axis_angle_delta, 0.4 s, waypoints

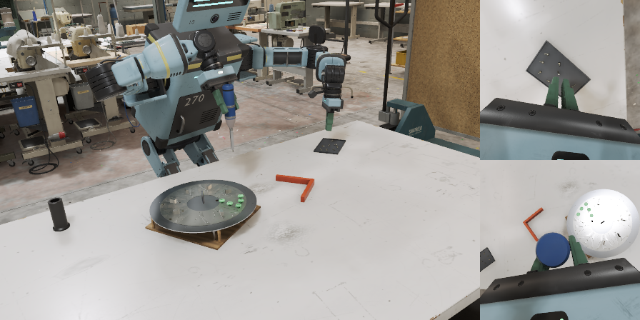R 528 -219 285, 50 0 -87, 0 -100 0, 34. L 515 296 79, 1 -13 -99, -76 65 -9, 7. Base. Camera 1489 -1026 645, -69 60 -39, 67 74 -6

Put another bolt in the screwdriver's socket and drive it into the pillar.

right position: 0.2 -9.3 -1.0; rotation: -0.48 -0.23 -0.85 0.3; gripper: 0.0
left position: -0.3 4.7 -3.0; rotation: 0.56 -0.07 -0.83 13.8; gripper: 0.9
base: 0.0 0.0 0.0
